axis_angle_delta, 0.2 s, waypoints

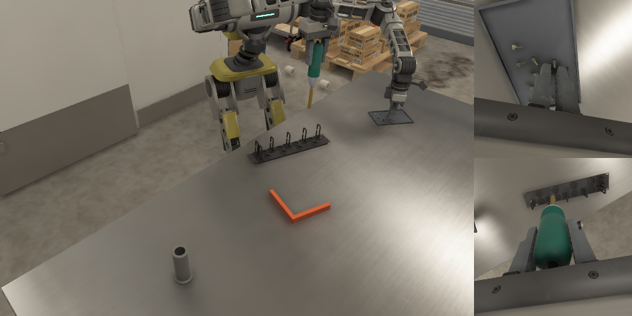R 502 -31 1107, 0 0 -100, 1 -100 0, 36. L 461 391 782, 0 0 -100, 77 -64 0, 8. Base. Camera 1400 -678 1590, -72 32 -62, 40 92 0

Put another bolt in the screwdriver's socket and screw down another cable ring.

right position: 0.0 0.0 0.1; gripper: 2.6
left position: 0.0 0.1 -0.6; rotation: 0.47 -0.86 0.20 0.1; gripper: 1.8
base: 0.0 0.0 0.0
